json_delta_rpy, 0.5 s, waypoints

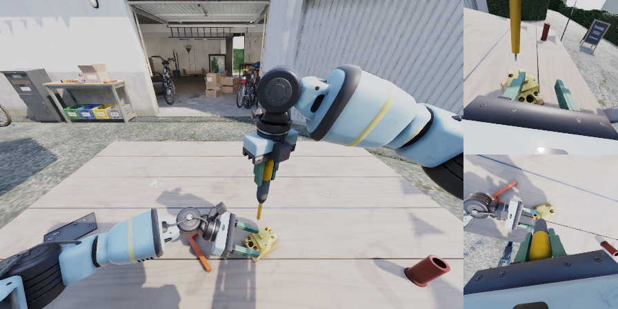R 495 -83 299, 0 0 -100, 48 -88 0, 31. L 448 -70 81, -12 -95 -30, -99 12 0, 60. Base. Camera 206 0 562, 83 0 -56, 0 -100 0

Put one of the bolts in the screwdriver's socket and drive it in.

{"right": {"position": {"x": 17.8, "y": -37.4, "z": -29.3}, "rotation": {"roll": -0.1, "pitch": -0.1, "yaw": 0.0}, "grip": 0.00}, "left": {"position": {"x": -2.8, "y": -13.1, "z": -14.3}, "rotation": {"roll": 2.5, "pitch": -0.5, "yaw": 0.0}}, "base": {"forward": 0.0, "left": 0.1, "turn_left": 0.0}}
